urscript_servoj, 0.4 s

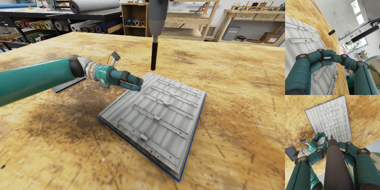R joints 113 28 -79 87 -72 90 27, 401 56 289, -4 -4 -100, -57 -82 6, 21, tips 0 -19 143, 12 21 145, -12 18 146. L joints 26 36 -24 83 -55 70 -130, 406 80 94, -5 -99 -9, -60 -4 80, 0, tips 0 5 128, 12 -4 130, -12 -4 129. Torso joints 480. Base. Head 15 45. Camera 187 21 276, 68 18 -71, 26 -97 0
servoj([1.9732, 0.4874, -1.3728, 1.5158, -1.2526, 1.5763, 0.4694]) # right
rq_move(213) # right
set_thumb([0.000, -0.019, 0.143]) # right
set_index([0.012, 0.021, 0.145]) # right
set_middle([-0.012, 0.018, 0.146]) # right
servoj([0.4453, 0.6233, -0.4263, 1.4413, -0.9512, 1.2202, -2.2725]) # left
rq_move(255) # left
set_thumb([0.000, 0.005, 0.128]) # left
set_index([0.012, -0.004, 0.130]) # left
set_middle([-0.012, -0.004, 0.129]) # left
set_torso([0.480])
set_base([0.000, 0.000, 0.0000])
set_head([0.2632, 0.7862])

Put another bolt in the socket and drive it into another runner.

servoj([1.9740, 0.4874, -1.3720, 1.5150, -1.2514, 1.5776, 0.4690]) # right
rq_move(244) # right
set_thumb([0.000, 0.004, 0.132]) # right
set_index([0.012, -0.002, 0.136]) # right
set_middle([-0.012, 0.002, 0.139]) # right
servoj([0.4425, 0.5376, -0.4236, 1.4169, -0.9502, 1.2114, -2.3790]) # left
set_thumb([0.000, 0.004, 0.127]) # left
set_index([0.012, -0.002, 0.129]) # left
set_middle([-0.012, -0.003, 0.129]) # left
set_base([0.000, 0.000, 0.0001])
set_head([0.2607, 0.7854])
